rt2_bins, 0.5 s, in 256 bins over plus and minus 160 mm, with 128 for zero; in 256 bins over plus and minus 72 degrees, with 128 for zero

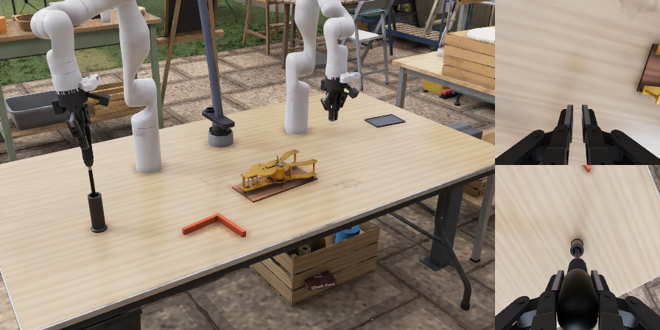R 363 -616 292, 7 11 -99, 86 -50 0, 34. L 338 286 171, 0 0 -100, 20 -98 0, 11. Camera 1775 -953 876, -77 47 -44, 52 85 -1

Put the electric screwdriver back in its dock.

0 127 129 80 128 128 128 182 128 128 128 128 128 128 222
